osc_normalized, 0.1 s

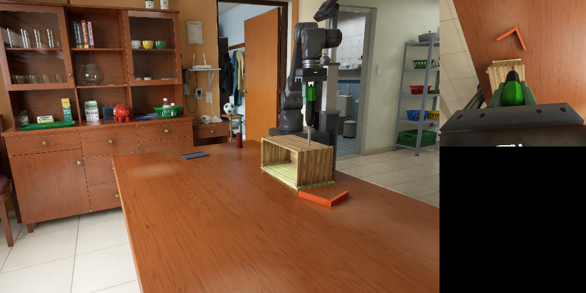R 192 618 1112, -1 0 -100, 97 26 -1, 33. Base. Camera 626 1699 1210, -7 -97 -23, -100 8 -3

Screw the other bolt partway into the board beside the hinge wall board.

[0.003, 0.001, -0.016, 0.000, 0.000, 0.000, 1.00, 0.000, 0.000, 0.000]
